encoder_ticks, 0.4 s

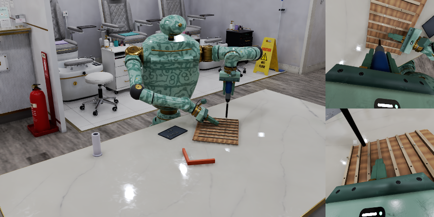R joints 74 3 -96 82 -155 24 29, 492 215 31, 29 83 -48, 94 -33 1, 0. L joints 114 58 -91 112 137 -116 73, 479 277 210, 1 -1 -100, -33 -94 0, 34. Torso joints 235. Base. Camera 2152 -286 816, -92 10 -38, 11 99 0
2889,2087,951,2982,279,2322,2383,0,3340,2712,1008,3317,3602,729,2873,34,235,0,0,2048

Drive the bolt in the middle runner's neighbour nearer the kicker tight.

2892,2081,939,2969,291,2324,2380,0,3344,2710,1008,3312,3608,724,2873,0,234,0,0,2048
